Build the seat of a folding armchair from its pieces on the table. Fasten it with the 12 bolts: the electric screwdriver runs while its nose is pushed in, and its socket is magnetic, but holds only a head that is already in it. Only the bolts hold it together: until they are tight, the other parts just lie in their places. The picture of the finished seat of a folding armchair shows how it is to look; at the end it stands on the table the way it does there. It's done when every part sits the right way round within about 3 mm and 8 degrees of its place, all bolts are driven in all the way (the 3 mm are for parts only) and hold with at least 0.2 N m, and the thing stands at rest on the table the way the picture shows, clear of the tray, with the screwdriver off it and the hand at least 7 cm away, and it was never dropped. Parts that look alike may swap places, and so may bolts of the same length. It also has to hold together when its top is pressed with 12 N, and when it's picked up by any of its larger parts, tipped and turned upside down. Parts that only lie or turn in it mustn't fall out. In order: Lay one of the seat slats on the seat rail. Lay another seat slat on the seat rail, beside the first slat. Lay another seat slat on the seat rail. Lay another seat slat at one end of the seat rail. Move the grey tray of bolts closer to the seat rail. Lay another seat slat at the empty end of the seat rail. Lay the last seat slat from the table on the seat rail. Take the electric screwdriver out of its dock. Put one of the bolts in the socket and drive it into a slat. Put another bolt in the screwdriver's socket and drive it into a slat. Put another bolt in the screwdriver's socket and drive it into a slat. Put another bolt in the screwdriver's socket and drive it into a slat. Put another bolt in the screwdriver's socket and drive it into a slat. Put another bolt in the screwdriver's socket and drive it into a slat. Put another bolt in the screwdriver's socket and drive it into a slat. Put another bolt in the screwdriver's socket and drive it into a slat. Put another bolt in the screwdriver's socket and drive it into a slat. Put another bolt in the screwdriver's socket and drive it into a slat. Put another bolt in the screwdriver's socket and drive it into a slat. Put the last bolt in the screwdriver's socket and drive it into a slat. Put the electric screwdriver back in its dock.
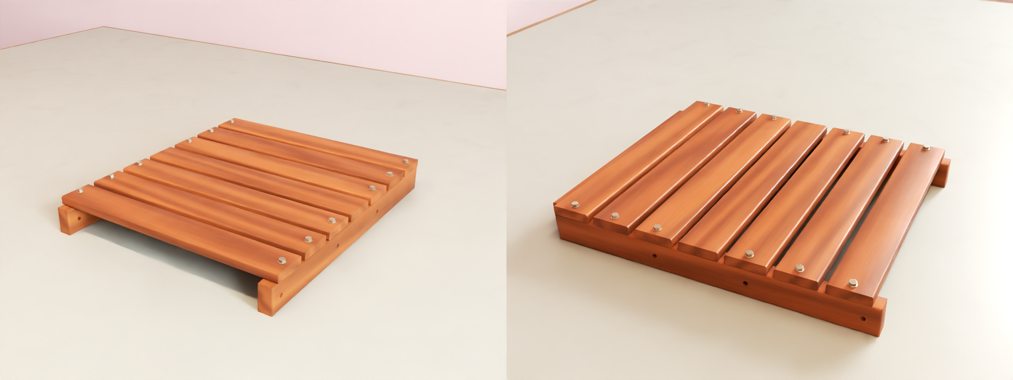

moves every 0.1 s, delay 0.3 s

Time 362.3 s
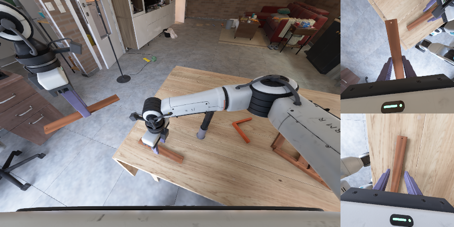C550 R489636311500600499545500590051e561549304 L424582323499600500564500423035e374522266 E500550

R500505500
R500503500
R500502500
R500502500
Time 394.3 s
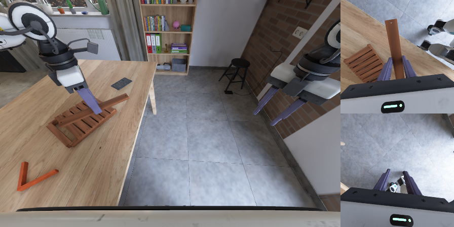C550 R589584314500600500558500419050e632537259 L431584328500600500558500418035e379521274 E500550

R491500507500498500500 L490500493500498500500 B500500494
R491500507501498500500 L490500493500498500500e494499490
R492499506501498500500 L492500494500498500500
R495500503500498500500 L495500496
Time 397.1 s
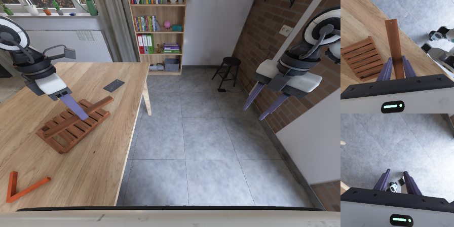C550 R581584320500600500564500423050e628538267 L416588323502600500577498436035e372525263 E500550

L458522503500471498500
L457522503501471498500
L457521502501471498500
L457521502501471497500
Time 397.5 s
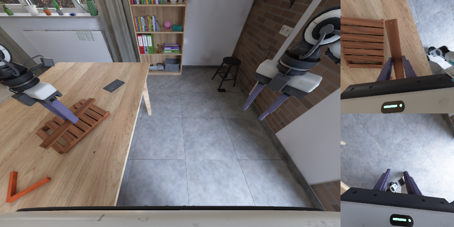C550 R581584320500600500564500423050e628538267 L398597324507600502597494475035e367531253 E500550

L457521503500470497500
L456521502500470498500
L457521502501471498500
L457521503501471498500
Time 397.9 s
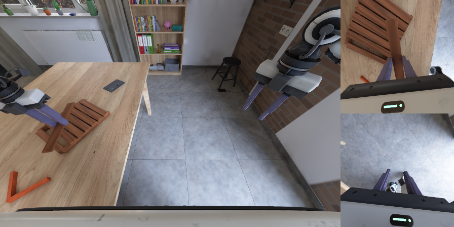C550 R581584320500600500564500423050e628538267 L379607326510599506597489520035e365534247 E500550

L457521503500471498500e501500506
L460521503500472498500
L464522502501474498500
L473524501501481499500
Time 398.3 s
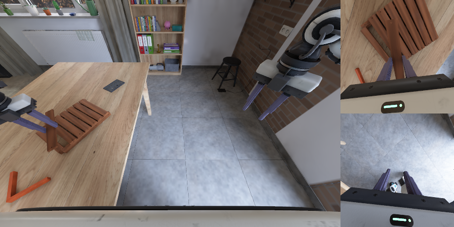C550 R581584320500600500564500423050e628538267 L362616327510599510581486557035e365536246 E500550

L483523501501488500500
L492521500500494500500
L498517500
L501510500
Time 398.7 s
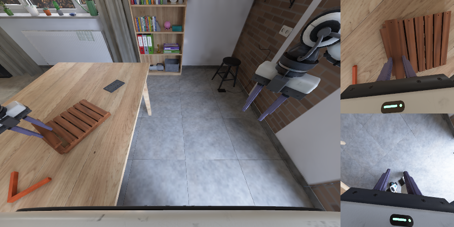C550 R581585320500600500564500423050e628538267 L346627328510599514553483583035e366539251 E500550

hold
L500500500
hold
hold
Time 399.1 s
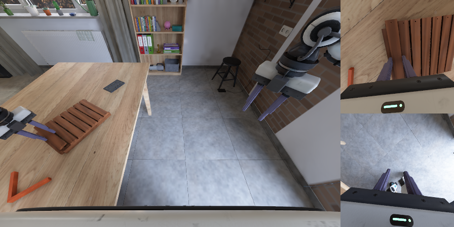C550 R581585320500600500564500423050e628538267 L345634328509599514549483586035e367541254 E500550

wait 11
L500502499
L500504498
L500504499
L500503499
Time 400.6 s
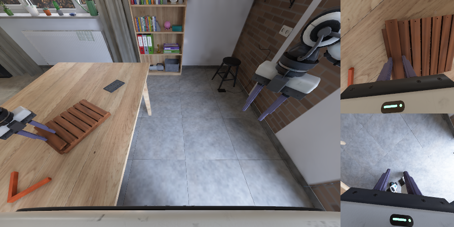C550 R581585320500600500564500423050e628538267 L344634328509599514549483586035e367541254 E500550

L501503500
L500503500
L500503500
L500503500
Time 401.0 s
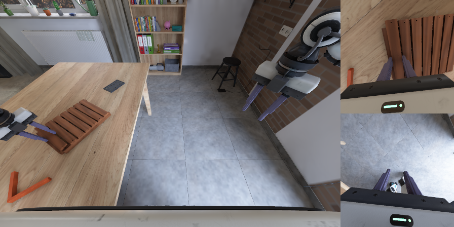C550 R581585320500600500564500423050e628538267 L344636328509599514549483585035e367542254 E500550

L500502500
L499501500
L500501500
L500502500
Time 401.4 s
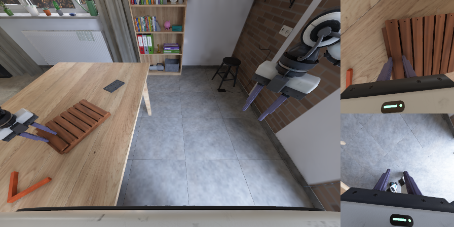C550 R581585320500600500564500423050e628538267 L345637328509599514549483586035e368542254 E500550

hold
hold
L500500500
L500501500500500500514
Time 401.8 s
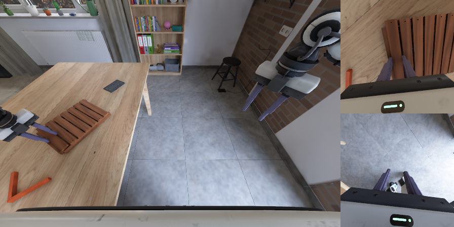C550 R581585320500600500564500423050e628538267 L345638328509599514549483586035e368542255 E500550

L500501500500500500505
hold
hold
hold
hold
